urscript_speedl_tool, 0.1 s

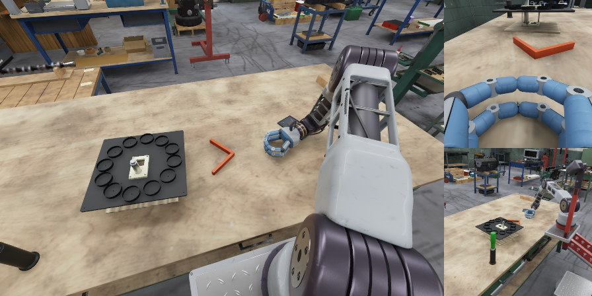R 185 592 525, -87 28 -40, -42 0 91, 0, tips 18 -7 130, 18 6 130, -18 8 131, -18 -8 131. Base. Head -16 48. Camera 614, 0 74 67, 100 0 0

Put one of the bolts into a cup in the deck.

speedl(in_tool([0.054, 0.008, 0.003, 0.01, -0.08, 0.04]), a=5)
rq_move(255)
set_thumb([0.000, 0.000, 0.000])
set_index([0.000, 0.000, 0.000])
set_middle([0.000, 0.000, 0.000])
set_ring([0.000, 0.000, 0.000])
set_base([0.000, 0.000, 0.00])
set_head([0.00, 0.00])
